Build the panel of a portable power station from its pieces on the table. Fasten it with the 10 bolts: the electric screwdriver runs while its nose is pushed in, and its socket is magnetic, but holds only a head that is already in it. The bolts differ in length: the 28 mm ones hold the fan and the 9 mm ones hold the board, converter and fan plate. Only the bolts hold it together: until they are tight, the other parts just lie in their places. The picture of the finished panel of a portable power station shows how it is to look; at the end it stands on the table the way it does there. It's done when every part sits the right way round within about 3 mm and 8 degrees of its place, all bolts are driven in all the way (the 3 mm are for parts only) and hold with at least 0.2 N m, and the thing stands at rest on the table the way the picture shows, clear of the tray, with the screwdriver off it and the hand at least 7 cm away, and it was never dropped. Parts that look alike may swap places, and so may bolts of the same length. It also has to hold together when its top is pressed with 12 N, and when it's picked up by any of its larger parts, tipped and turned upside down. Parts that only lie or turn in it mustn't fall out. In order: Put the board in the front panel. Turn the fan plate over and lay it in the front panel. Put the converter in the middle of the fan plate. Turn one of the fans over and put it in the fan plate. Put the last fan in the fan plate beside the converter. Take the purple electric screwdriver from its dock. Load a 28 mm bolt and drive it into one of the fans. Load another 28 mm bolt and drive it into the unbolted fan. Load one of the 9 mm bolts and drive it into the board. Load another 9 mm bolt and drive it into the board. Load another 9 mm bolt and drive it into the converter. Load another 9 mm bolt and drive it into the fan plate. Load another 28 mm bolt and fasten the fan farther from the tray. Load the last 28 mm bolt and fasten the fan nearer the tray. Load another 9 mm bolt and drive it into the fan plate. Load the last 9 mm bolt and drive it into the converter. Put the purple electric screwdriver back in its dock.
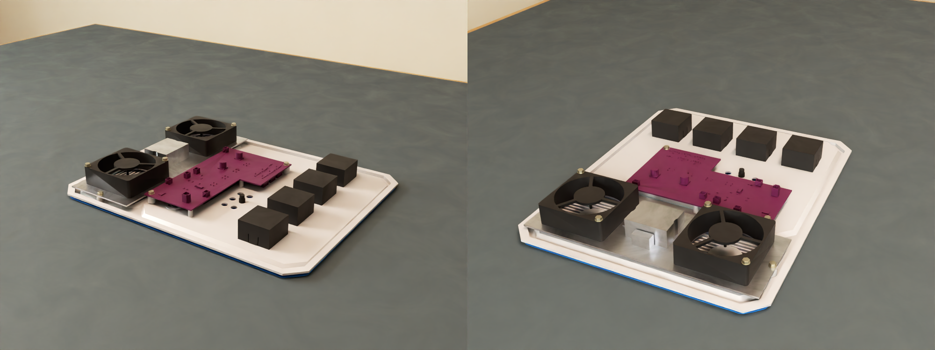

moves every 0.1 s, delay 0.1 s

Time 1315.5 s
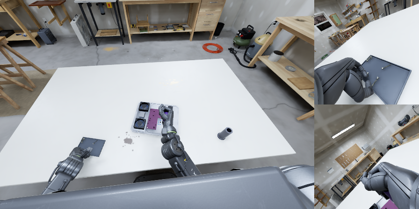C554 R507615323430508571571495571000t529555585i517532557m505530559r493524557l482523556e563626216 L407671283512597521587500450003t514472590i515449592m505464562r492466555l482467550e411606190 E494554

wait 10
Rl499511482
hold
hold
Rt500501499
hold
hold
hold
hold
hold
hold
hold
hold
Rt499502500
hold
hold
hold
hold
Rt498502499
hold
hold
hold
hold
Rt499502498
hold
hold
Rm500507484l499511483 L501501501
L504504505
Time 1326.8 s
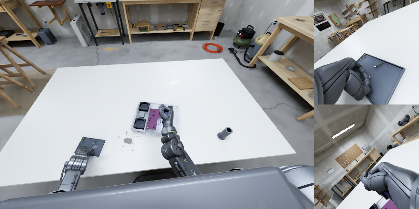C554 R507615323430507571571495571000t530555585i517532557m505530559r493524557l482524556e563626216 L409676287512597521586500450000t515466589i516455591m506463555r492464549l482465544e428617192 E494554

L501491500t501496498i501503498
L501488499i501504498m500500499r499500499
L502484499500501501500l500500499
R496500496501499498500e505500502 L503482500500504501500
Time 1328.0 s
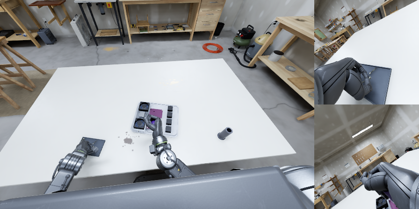C554 R489617309417510555551472581000t530555585i517532557m505530559r493524557l482524556e571627220 L414668289511598514565504424000t515466589i516455591m506463554r491465548l481465543e417611191 E494554

R462512458513480487500 L515495506498526505500
R465514459513481487500 L515495506497526505500t500497499
R466515459513480487500 L515495506497526505500e466479518
R468516459514481487500 L515496506497526505500
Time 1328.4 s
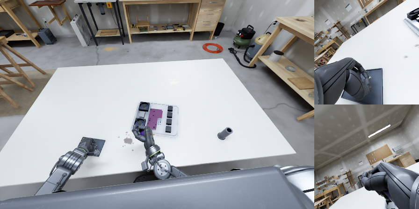C554 R477621296409514540530455584000t530555585i517532557m505530559r493524557l482524556e575627224 L419667291508599509542504409000t515466590i516455591m506463554r491465548l481465543e408606195 E494554

R470518460514480487500t498502499 L515496505497526504500
R472519460514481487500 L515496505498526504500
R475520460513481487500 L515496505498526504500
R477522461514481486500e505501529 L515496506498526504500
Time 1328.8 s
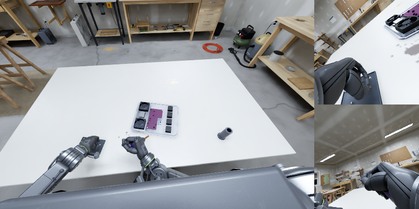C554 R467627283405521524507441580000t529555586i517532557m505530559r493524557l482524556e577627231 L423666293505600504515503401000t515466590i516455591m506463554r491465548l481465543e398600201 E494554

R480523461514481486500 L515497506497526502500
R482524463514481486500 L515499506496526500500
R484525464514481486500 L515500506496526498500
R485525465514480486500e499498531 L514501506496526496500
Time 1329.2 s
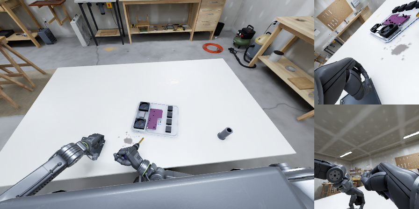C554 R461634271406532510484430570000t529555586i517532557m505530559r493524557l482524556e578627239 L428665295503600500487500401000t515466590i516455591m506463554r491465548l481465543e391594209 E494554

R487526466514480487500l498511481 L513502506496525495500
R489526468514481487500 L512502506495525494500
R492527470514481487500 L512502506495525494500
R494527472514481486500 L513502506495525493500
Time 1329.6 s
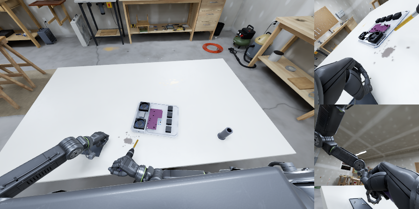C554 R457642260410543497462425554000t529555586i517532557m505530559r493524557l482523556e578627248 L432666296506600494461497408000t515466590i516455591m506463554r491465548l481465543e386589219 E494554

R495526473514481486500 L513503506495525493500
R497526475514481486500 L514503507495525493500
R498525477514481486500 L515503507496525493500
R500525479514481486500l499511482 L516502507496525493500
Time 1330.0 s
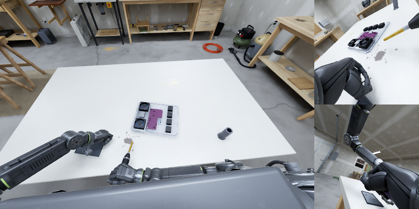C554 R455651251418556488443425534000t529555586i517532557m505530559r493524557l482523556e576626254 L435668298510598486438495421000t515466590i516456591m506463554r491465548l481465543e385588228 E494554

R501524481514481487500 L516502507496525493500t501496498
R503524483514481487500 L516502506495526493500
R503524486514481487500t499501499 L515503506495526494500
R501525489514482487500 L515504506496525494500
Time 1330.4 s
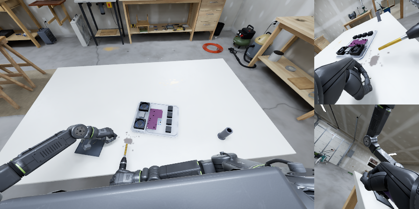C554 R455659245430569482429430511000t529555586i517532557m505530559r493524557l482523556e573625261 L440669300512597478419497441000t515466590i516456591m506463554r491465548l481465543e389593235 E494554

R497528494513482487500 L514506505496523495500
R491530500511485489500 L512510504497519495500
R484531507 L508515503497514497500
R482527511505495496500 L505517502498509498500
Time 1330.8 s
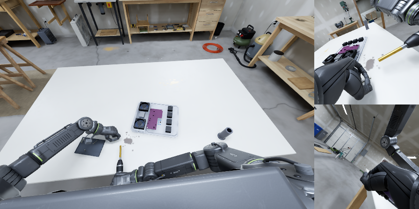C554 R454668243442579479421439489000t529555585i517532557m505530559r493524557l482523556e567623270 L444671301512595471408500462000t515466590i516456591m506463554r491465548l481465543e394599243 E494554

R485520513 L503515500
R490513513e472487521 L502511500
R495508511t500502499 L502508499
R498505508
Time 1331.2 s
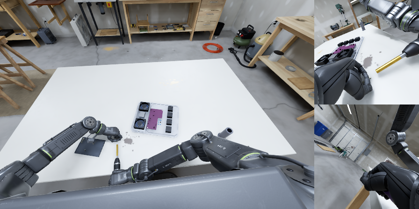C554 R445670250444580480420441487000t529555585i517532557m505530559r493524557l482523556e550613281 L440671305511594469405501468000t515466590i516456591m506463554r491465548l481465543e394597250 E494554

L501503499
hold
hold
R500499500502500500500
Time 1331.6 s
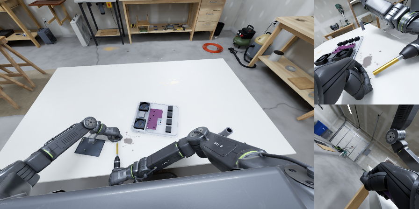C554 R449676248444581480420441486000t530555585i517532557m505530559r493524557l482523556e551616282 L445677302511594469406501467000t515466589i516456591m506463554r491465548l481465543e399603246 E494554

Ri499506491
Rl499511482 L501501499
R501499500
hold
Rt499501499
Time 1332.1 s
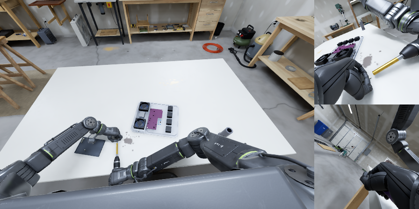C554 R449676249444581481420442485000t530555585i517532557m505530559r493524557l482523556e551616282 L444677302511594469406501467000t515466589i516456591m506463554r491465548l481465543e399603246 E494554

hold
Rm500508485
hold
Rt499501500
hold
Lm500500499
Lr500499499
L501502499
hold
Ll500499500
L501501499
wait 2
Rt498502499
hold
Ri500506491
Rr499510486
Rl500512483
Le505507496
hold
